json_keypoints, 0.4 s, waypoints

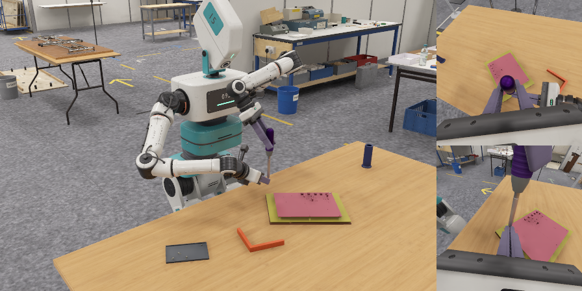R 430 -28 119, -8 83 -55, 100 9 0, 1. L 434 -12 277, 50 27 -82, 47 -88 0, 32. Base. Camera 1537 -1152 925, -72 57 -38, 63 78 -2
{"right": {"points": [439.5, -128.2, 184.3, 419.8, -29.2, 118.5, 441.0, -27.3, 118.5]}, "left": {"points": [374.1, -43.7, 375.5, 446.2, -34.4, 276.6, 422.0, 11.3, 276.8]}, "base": [0.0, 0.0, 0.000]}

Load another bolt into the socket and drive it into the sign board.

{"right": {"points": [439.8, -128.3, 184.0, 420.3, -29.4, 118.1, 440.7, -27.6, 118.0]}, "left": {"points": [372.0, -38.2, 376.6, 438.4, -20.4, 277.8, 430.3, -1.8, 277.7]}, "base": [-0.3, -0.1, 0.000]}
